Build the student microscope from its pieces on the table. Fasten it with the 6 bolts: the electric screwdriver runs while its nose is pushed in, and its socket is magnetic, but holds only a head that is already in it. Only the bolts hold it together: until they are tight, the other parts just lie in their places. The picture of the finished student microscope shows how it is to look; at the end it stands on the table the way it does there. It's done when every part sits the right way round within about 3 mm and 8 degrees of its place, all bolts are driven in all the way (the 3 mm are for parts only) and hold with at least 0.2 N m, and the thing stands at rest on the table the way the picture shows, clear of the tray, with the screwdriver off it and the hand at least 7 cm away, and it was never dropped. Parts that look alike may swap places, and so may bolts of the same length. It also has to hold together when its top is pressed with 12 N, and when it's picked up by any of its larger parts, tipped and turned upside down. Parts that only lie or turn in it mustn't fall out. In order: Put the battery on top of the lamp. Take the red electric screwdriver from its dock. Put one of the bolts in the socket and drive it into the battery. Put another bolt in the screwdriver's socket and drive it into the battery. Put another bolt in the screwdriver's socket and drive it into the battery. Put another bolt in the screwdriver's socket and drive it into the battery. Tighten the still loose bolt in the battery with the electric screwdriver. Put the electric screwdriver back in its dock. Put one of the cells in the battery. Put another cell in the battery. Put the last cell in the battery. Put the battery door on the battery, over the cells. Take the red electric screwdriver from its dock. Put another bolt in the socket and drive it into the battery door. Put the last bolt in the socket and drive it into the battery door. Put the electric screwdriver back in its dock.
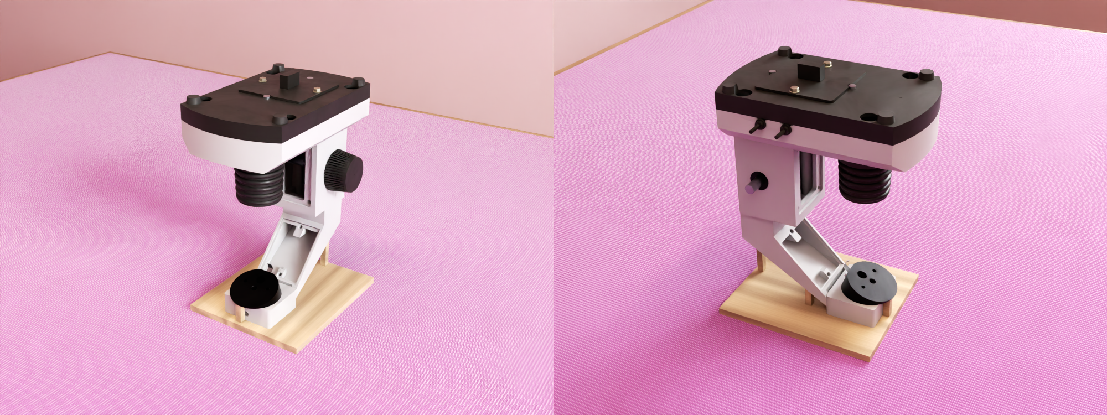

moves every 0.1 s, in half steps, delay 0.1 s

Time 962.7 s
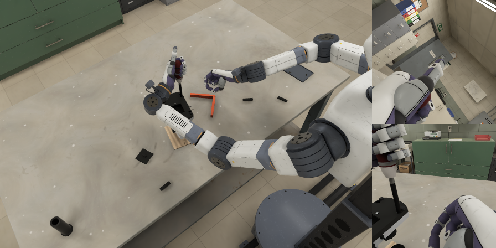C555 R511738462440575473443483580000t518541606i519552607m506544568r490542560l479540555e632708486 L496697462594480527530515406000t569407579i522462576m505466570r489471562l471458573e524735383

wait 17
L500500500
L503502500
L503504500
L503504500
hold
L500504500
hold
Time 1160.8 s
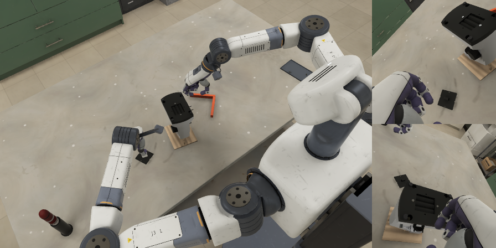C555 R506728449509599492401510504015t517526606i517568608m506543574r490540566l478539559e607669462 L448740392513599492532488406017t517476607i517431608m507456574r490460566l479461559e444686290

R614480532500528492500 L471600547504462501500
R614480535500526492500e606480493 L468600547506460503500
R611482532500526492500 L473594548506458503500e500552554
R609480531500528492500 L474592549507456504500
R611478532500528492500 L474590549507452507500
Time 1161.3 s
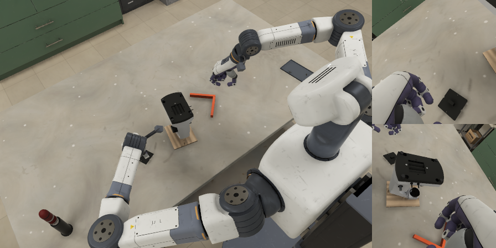C555 R533723456512599489405515527015t517526606i517568608m506543574r490540566l478539559e633665460 L441763404514599500561492421017t517476607i517431608m507456574r490460566l479461559e443697302

R615482534499530489500 L478594545507450507500
R614484535499532489500 L484586539509450508500
R609484534499536489500 L487572529507456507500
R602486533502540489500e575500465 L492554517505472507500
R584488527502540489500 L496534510502486504500
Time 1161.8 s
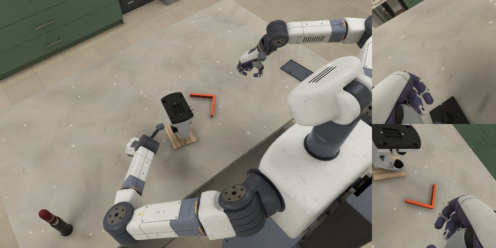C555 R560720464517597485418522553015t517526606i517568608m506543574r490540566l478539559e655666452 L437782412508599510585499448017t517476607i517431608m507456574r490460566l479461559e448711314

R552492517501534490500 L500516503
R525496509500524492500
hold
hold
L500500500
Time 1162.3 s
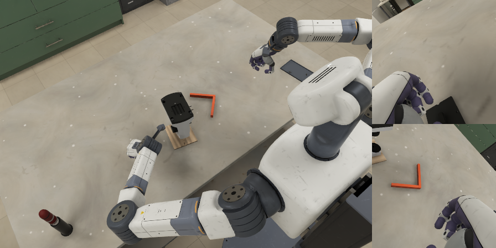C555 R567719466519597482430526566015t517526606i517568608m506543574r490540566l478539559e659666450 L437784413507599510586499449017t517476607i517431608m507456574r490460566l479461559e449713315

L500500500
hold
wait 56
L500508500501500501500
L500520497
L500532497501500501500
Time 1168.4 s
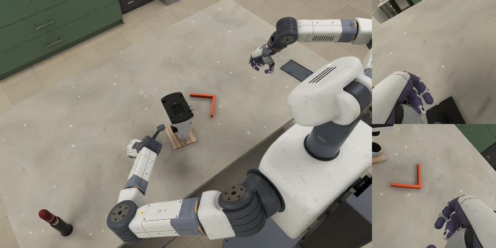C555 R567718466519597482429526566015t517526606i517568608m506543574r490540566l478539559e659666450 L437785413506599511586500449017t517476607i517431608m507456574r490460566l479461559e449713315

L501532499501500501500e506510505
L501528501
L503524503
R500500500 L504518501
hold
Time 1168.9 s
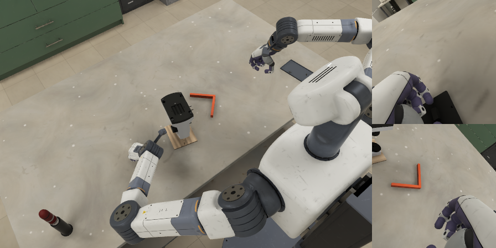C555 R567719466519597482429526566015t517526606i517568608m506543574r490540566l478539559e659666450 L437791413505599511586501449017t517476607i517431608m507456574r490460566l479461559e450716316

hold
Lt500499500i500502500
Lt500498499i500502499
Lt500496499i501504498m500500497r500500497l500500498
Lt500496499i501504498
